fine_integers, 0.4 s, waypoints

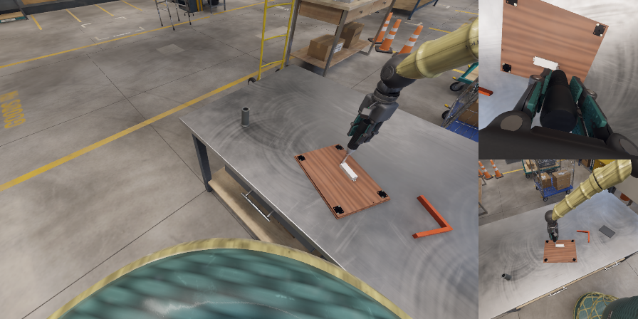R 714 -314 184, 0 0 -100, 87 50 0, 34. Camera 125 14 663, 63 12 -77, 19 -98 0
71429,-31418,18398,15733,27142,-38,3421

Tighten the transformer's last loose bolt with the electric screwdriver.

71444,-31455,17967,15719,27130,-4,2456
